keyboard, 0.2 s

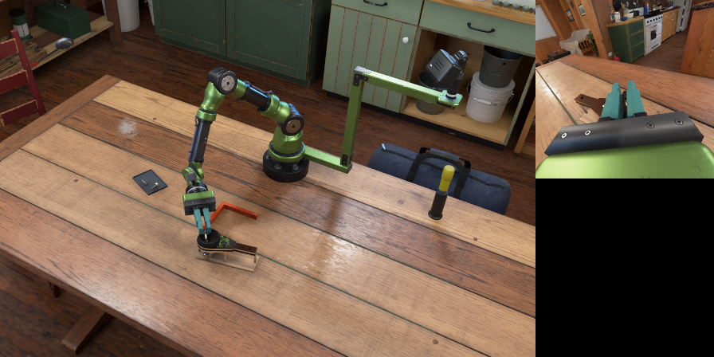R -147 1226 1204, 24 14 -96, -97 0 -25, 13. Camera 1348, 2 65 76, 100 -3 0

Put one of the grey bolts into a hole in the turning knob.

> a1 f2 s1 i2 j1 x13
